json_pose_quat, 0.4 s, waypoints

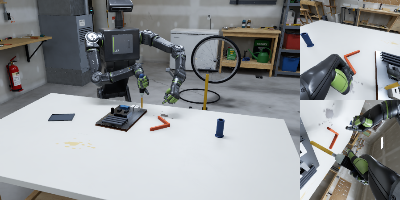R 581 -61 952, 60 -76 -25, 77 63 -5, 0, tips 65 96 78, 21 30 70, 5 29 60, -11 28 55, -27 37 70. L 638 96 857, -17 -62 -77, -98 15 10, 0, tips 21 -44 80, 17 -47 124, 6 -44 74, -10 -40 66, -22 -38 60. Base. Camera 2036 -596 1476, -86 37 -36, 39 92 0
{"right": {"position": [0.581, -0.061, 0.952], "rotation": [0.543, 0.324, 0.722, -0.279], "gripper": 0.000, "thumb": [0.065, 0.096, 0.078], "index": [0.021, 0.030, 0.070], "middle": [0.005, 0.029, 0.060], "ring": [-0.011, 0.028, 0.055], "little": [-0.027, 0.037, 0.070]}, "left": {"position": [0.638, 0.096, 0.857], "rotation": [0.286, 0.626, -0.702, 0.184], "gripper": 0.000, "thumb": [0.021, -0.044, 0.080], "index": [0.017, -0.047, 0.124], "middle": [0.006, -0.044, 0.074], "ring": [-0.010, -0.040, 0.066], "little": [-0.022, -0.038, 0.060]}, "base": [0.000, 0.000, 0.000]}

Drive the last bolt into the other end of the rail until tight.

{"right": {"position": [0.581, -0.061, 0.945], "rotation": [0.543, 0.327, 0.722, -0.276], "thumb": [0.064, 0.096, 0.080], "index": [0.022, 0.030, 0.067], "middle": [0.005, 0.031, 0.059], "ring": [-0.011, 0.029, 0.053], "little": [-0.027, 0.038, 0.067]}, "left": {"thumb": [0.022, -0.044, 0.080], "middle": [0.006, -0.043, 0.075], "ring": [-0.010, -0.040, 0.065]}}
